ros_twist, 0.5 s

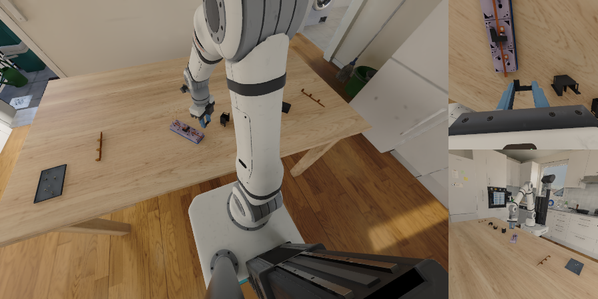R 456 41 853, -4 -3 -100, 63 -77 0, 33. Base. Camera -13 126 1397, 48 -18 -86, -35 -94 0

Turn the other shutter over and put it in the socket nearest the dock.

twist: {linear: {x: -0.011, y: 0.096, z: -0.032}, angular: {x: 0.00, y: 0.01, z: -0.05}}
gripper: {position: 0.029}
cmd_vel: {linear: {x: 0.000, y: 0.000}, angular: {z: 0.000}}
